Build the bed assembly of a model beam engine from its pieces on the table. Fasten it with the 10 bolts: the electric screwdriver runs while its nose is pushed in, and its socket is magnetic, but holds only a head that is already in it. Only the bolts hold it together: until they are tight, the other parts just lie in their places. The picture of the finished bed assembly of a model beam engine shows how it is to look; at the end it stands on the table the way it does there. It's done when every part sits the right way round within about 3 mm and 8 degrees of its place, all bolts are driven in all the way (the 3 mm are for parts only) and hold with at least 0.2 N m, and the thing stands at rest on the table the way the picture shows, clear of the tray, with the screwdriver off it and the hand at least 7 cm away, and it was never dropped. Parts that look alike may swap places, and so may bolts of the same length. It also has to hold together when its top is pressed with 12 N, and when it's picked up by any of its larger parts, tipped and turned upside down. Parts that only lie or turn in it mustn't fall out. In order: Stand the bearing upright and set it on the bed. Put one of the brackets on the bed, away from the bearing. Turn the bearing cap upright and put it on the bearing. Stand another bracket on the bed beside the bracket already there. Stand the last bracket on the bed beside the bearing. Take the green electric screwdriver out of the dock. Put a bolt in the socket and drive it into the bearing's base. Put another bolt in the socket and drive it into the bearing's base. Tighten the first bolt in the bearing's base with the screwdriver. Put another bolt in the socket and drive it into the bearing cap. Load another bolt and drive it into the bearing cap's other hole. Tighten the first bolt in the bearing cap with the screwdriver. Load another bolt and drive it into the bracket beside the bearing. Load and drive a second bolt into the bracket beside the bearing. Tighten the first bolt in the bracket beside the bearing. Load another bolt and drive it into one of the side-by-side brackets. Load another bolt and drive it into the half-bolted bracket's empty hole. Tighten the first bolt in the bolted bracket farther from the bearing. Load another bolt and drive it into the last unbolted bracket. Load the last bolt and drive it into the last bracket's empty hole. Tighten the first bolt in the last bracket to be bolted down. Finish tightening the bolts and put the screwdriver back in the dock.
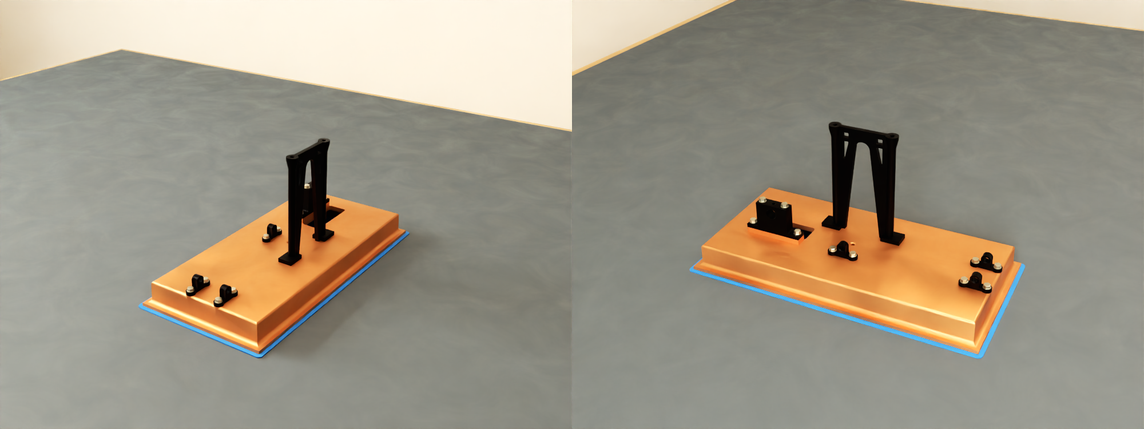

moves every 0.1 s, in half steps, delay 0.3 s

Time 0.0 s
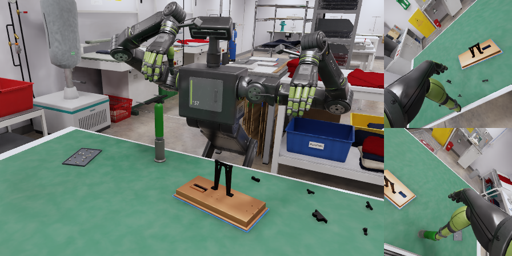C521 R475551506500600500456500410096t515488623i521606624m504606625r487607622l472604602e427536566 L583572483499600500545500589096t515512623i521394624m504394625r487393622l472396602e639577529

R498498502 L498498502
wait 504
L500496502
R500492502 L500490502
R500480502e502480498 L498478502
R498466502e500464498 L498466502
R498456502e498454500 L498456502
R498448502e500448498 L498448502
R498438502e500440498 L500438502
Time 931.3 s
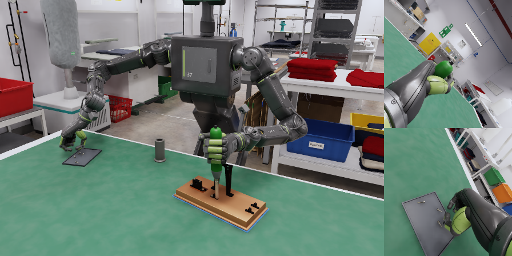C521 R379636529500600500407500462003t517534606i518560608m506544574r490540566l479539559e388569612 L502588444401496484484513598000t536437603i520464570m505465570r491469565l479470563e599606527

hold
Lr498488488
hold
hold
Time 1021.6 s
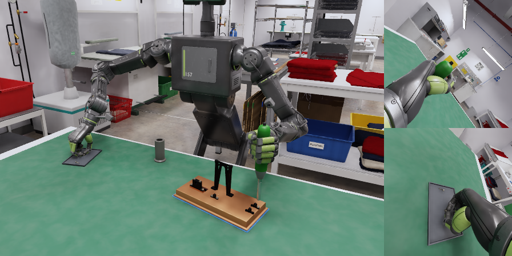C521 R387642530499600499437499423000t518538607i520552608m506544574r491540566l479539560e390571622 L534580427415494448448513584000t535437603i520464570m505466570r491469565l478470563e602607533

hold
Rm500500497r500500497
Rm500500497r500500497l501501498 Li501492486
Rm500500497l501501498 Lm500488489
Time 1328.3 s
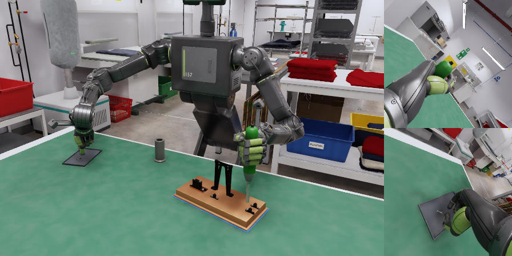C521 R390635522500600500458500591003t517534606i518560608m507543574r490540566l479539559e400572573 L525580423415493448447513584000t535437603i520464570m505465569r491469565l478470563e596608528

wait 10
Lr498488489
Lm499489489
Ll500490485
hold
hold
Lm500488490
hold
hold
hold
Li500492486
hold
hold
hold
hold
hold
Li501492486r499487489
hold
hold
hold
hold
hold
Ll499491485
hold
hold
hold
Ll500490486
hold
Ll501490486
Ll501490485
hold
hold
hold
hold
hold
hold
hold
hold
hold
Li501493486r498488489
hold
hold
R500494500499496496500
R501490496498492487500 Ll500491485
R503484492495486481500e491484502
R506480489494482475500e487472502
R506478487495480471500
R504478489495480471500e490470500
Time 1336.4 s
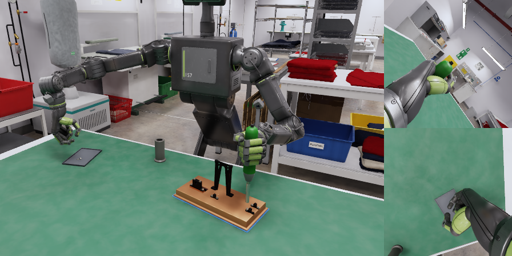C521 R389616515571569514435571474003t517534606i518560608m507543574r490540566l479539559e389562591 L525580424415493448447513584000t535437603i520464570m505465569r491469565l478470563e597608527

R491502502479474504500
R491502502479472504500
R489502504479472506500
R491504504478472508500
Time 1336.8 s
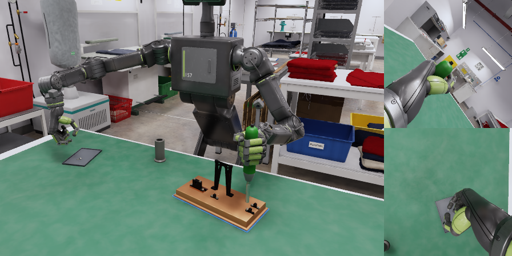C521 R387616515567573516441565452003t517534606i518560608m507543574r490540566l479539559e388563595 L525580424415493448447513584000t535437603i520464570m505465569r491469565l478470563e597608527

R491504504480472509500
R491506506480472509500
R493506505480472511500
R495506505481472513500 Ll501490484
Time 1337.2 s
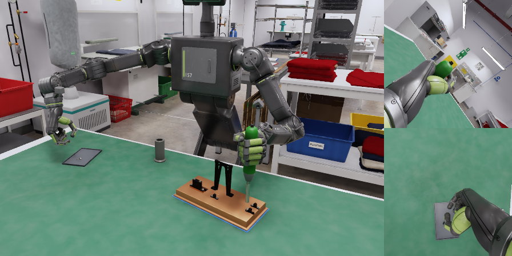C521 R384618516558580518452551428003t517534606i518560608m507543574r490540566l479539559e388564600 L525580424415493448447513584000t535437603i520464570m505465569r491469565l478470563e597608527

R495508505481472513500
R495510507482472511500
R495510507483472513500
R497512508485472514500
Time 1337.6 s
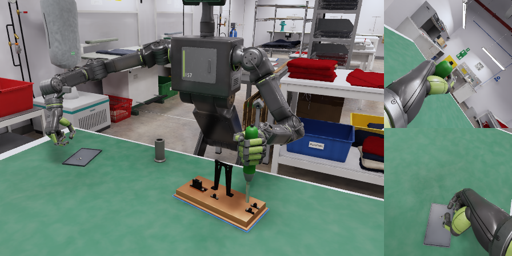C521 R382620516548586518464537414003t517534606i518560608m507543574r490540566l479539559e388565603 L525580424415493448447513584000t535437603i520464570m505465569r491469565l478470563e597608527

R499512506485470514500
R501514504483470513500
R501514504485470514500
R503514505487470514500 Ll500490485
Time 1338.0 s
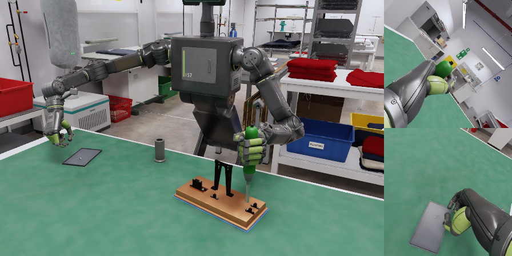C521 R381623518536592516481523405003t517534606i518560608m507543574r490540566l479539559e388567606 L525580424415493448447513584000t535437603i520464570m505465569r491469565l479470563e597608527

R505514505485470514500
R507516505487470514500
R509518506487470514500
R511518504487470514500
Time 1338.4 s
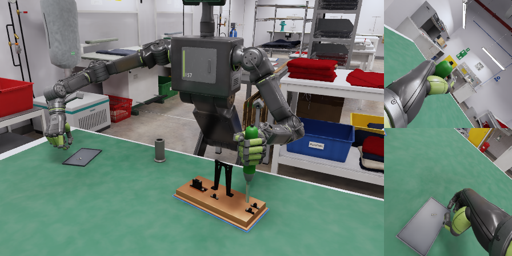C521 R380627518522597512503512401003t517534606i518560608m507543574r490540566l479539559e388569608 L525580424415493448447513584000t535437603i520464570m505465569r491469565l479470563e596608527

R513518506490470512500e502504502
R513516504490470510500
R511514504492474511500
R511512504495480507500
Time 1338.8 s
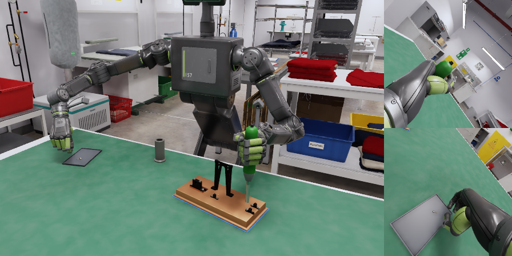C521 R382632519508600505528503404003t517534606i518560608m507543574r490540566l479539559e389571610 L525580424415493448447513584000t535437603i520464570m505465569r491469565l479470563e596608527

R508508503495488503500
R504502503498496502500
hold
hold
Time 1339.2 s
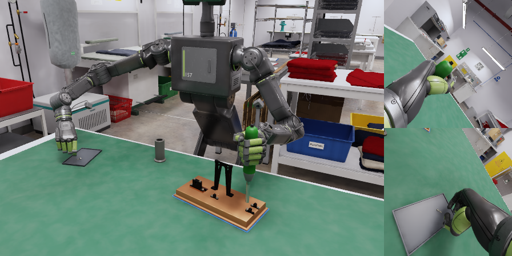C521 R384635519501600501544500410003t517534606i518560608m507543574r490540566l479539559e390573610 L525580424415493448447513584000t535437603i520464570m505465569r491469565l479470563e596608527

hold
Ll500491485
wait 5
Lr498488489
hold
hold
hold
hold
R506502503500502500500
R509510504498504500500 Li501492486
R511516506498504500500
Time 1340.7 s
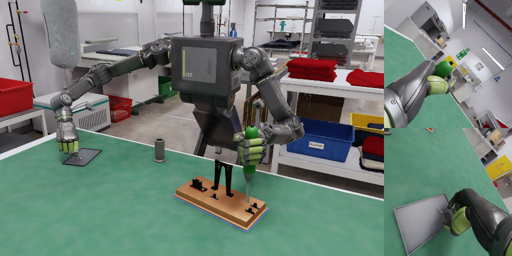C521 R384635519500600500545500411003t517534606i518560608m507543574r490540566l479539559e390573610 L525580424415493448447513584000t535437603i520464570m505465569r491469565l478470563e596608527

R509518508500504500500
R505516507500504500500
R503514505
R502508502 Ll500490485
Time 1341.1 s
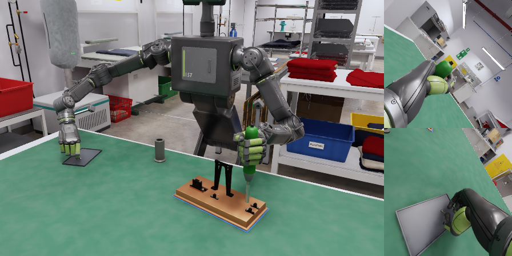C521 R386639520500600500542500409003t517534606i518560608m507543574r490540566l479539559e390574612 L525580424415493448447513584000t535437603i520464570m505465569r491469565l478470563e596608527

hold
hold
hold
Lr499487489
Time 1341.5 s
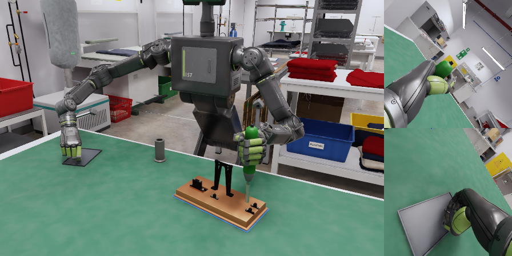C521 R386641520500600500541500409003t517534606i518560608m507543574r490540566l479539559e390574612 L525580424415493448447513584000t535437603i520464570m505465569r491469565l478470563e596608527

hold
R500502500
R500504500
R502504502t500502500i500497500
Rt500504500i500495500
hold
Rt500503500i500495500
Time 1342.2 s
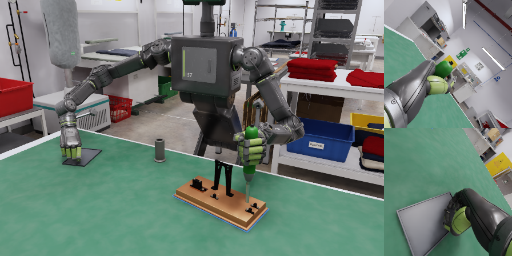C521 R386642520500600499541499409002t517534606i518560608m507543574r490540566l479539559e390575611 L525580424415493448447513584000t535437603i520464570m505465569r491469565l478470563e596608527

Ri500496500 Ll501490485
Rt500502500i500496500
Rt500502500i500497500
Rt500503500
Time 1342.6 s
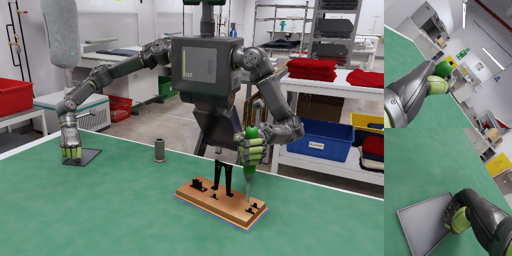C521 R386642520500600499541499409000t517538606i519554607m507543574r490540566l479539559e390575611 L525580424415493448447513584000t535437603i520464570m505465569r491469565l478470563e596608527

R499504504t500500499i500499500
Rt500502498i500498498m500500498r500500497l500500498
Rm500500497
Ri501497499m500500497l500500497 Ll500490485
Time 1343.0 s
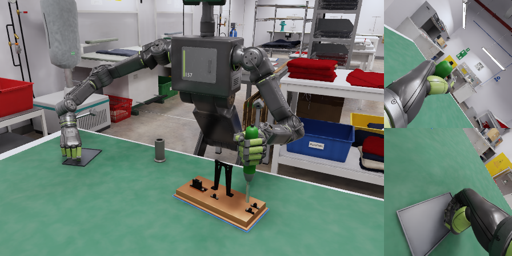C521 R386642520500600499541499409000t517539607i519553608m507543574r490540566l479539559e390575611 L525580424415493448447513584000t535437603i520464570m505465569r491469565l479470563e596608527

R501504504m500500497r500500497
Ri500497500m500500497l500500498
Rm500500497r499500497l500501498
Rt501503499m500500497r499501498
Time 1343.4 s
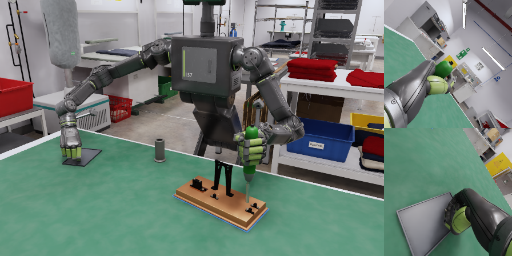C521 R386642520500600499541499409000t517539606i519552607m507543571r491540563l479539557e391575611 L525580424415493448447513584000t535437603i520464570m505465569r491469565l479470563e596608527

Rm500501498l500501498
Rr500501499e522546504
Rr500501499
hold
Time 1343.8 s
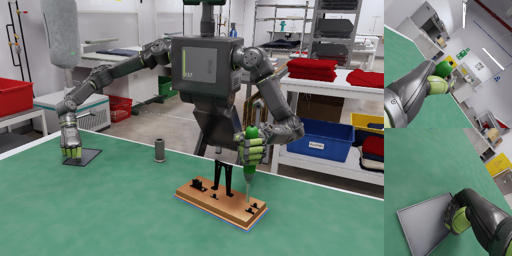C521 R386642520500600499541499409000t517538606i519552607m507543567r490541560l478540555e391575611 L525580424415493448447513584000t535437603i520464570m505465569r491469565l479470563e596608527

Ll500491485
hold
hold
hold
Rt500503499
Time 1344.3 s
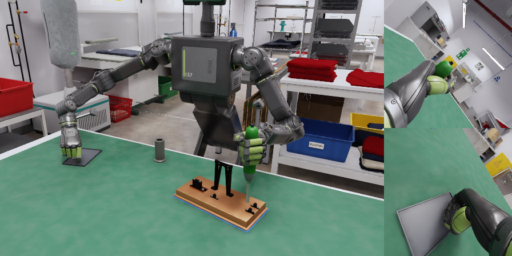C521 R386642520500600499541499409000t518538606i519552607m507544567r490542559l478540553e393581612 L525580424415493448447513584000t535437603i520464570m505465569r491469565l478470563e596608527

hold
hold
hold
hold
Lr498488489
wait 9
Lr499487489
Ll500490485
hold
hold
hold
hold
hold
hold
hold
hold
R499502504 L497494504m500488490
R504486503502500498500t500502499i500499500 L487488514500504498500
R510470500503500494500t500501499i500500501m500500501r500500501l501500501 L473480528500506498500
R525462494503502482500i500500499m499500502r500499502l501499502 L455474545500508498500i500492486
R540466491505504472500m499500503r500499503l500499503 L443468557500510498500
R549472487508506467500i500499499m500500503 L436466560500512500500e501490486
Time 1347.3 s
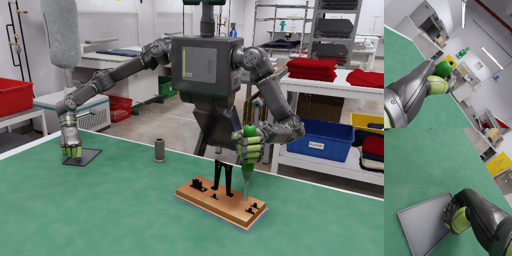C521 R387639520502600501541500409000t518539606i519552608m507544567r490542559l478540554e393580612 L522578426414494450449513585000t535437603i520464570m506465569r491469565l478470563e597607527

R552476483510506465500r500500502 L434464559500514500500
R550478483510504465500t499501501 L437464558500514498500
R552480483508504467500m500500501 L438460560500512498500
R552478481508506467500t500501500 L438460560500512498500i501492486
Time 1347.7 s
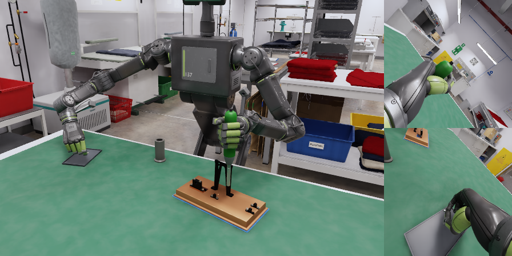C521 R398633517526596506537495407000t518539605i519552607m507544570r490541562l478539556e393581607 L509572439410493457457513589000t535437603i519464570m506465569r491469565l478470563e596606525

R554478483508506465500 L434460559500514498500e475494469
R552478483508506465500 L434462561500514498500
R552480483508504467500 L436464561500514498500
R550482485508504467500 L436464560500514498500e457498470
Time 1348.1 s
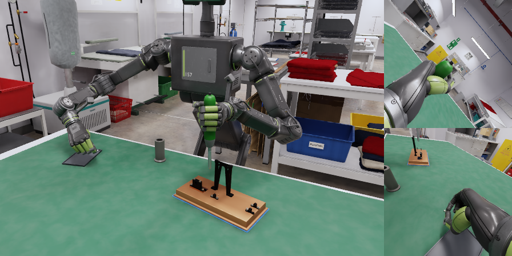C521 R410628513550586510532492406000t517539606i519552608m507544571r490541563l478539557e396584602 L494564453406494466465513593000t535437603i520464570m506465569r491469565l478470563e590606521

R550482485508506467500 L437464556500512498500
R552482483508506467500 L439462558498512498500e442496471
R553482485508506465500 L436462560498514498500l501490485
R557484486508506465500 L436462560500514498500e433492476
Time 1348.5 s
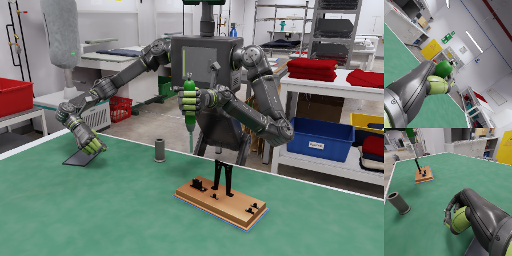C521 R420624509569572512527491404000t517539606i519552608m507544571r490541563l478539557e398587598 L481557464404494474474513596000t535437603i520464570m506465569r491469565l478470563e583607517

R560484484508504467500 L436462560500512500500
R557482486508504467500e521520487 L439462558500512500500e428488483
R553482485508506467500 L439466556500512498500
R553482485508506467500 L444466553500512498500
